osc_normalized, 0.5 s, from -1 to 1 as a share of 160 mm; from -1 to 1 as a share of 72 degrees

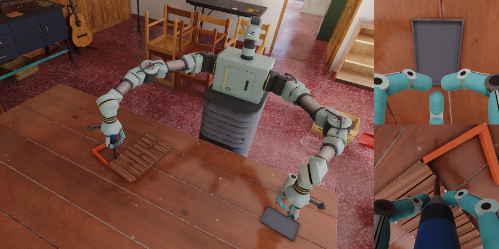R 645 -412 121, 1 -1 -100, -96 -27 -1, 21, tips 0 -18 146, 18 7 146, -15 9 146. L 567 423 100, 1 0 -100, 92 39 0, 14, tips 0 15 133, 13 -8 133, -13 -8 133. Base. Camera 1290 244 997, -71 -30 -64, -45 89 8

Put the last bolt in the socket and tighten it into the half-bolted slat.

[0.002, 0.000, 0.025, 0.002, -0.001, 0.001, 0.91, 0.000, 0.000, 0.000, -0.002, 0.011, 0.000, -0.012, -0.007, 0.006, 0.000, 0.000, 0.000, 0.000, 0.000, 0.000, 0.80, 0.000, 0.000, 0.000, 0.000, 0.000, 0.000, 0.000, 0.000, 0.000, 0.000, 0.000, 0.000]
